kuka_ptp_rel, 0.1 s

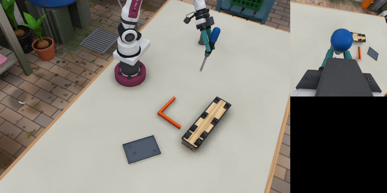R joints -45 10 119 -70 65 69, 362 133 1008, 55 -37 -75, -26 -93 27, 29. Camera 539 -804 1764, -31 55 -78, 87 49 1

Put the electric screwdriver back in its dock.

PTP_REL {A1 -1.52, A2 -1.78, A3 0.66, A4 2.82, A5 -3.52, A6 -3.98}
GRIP(0.1)
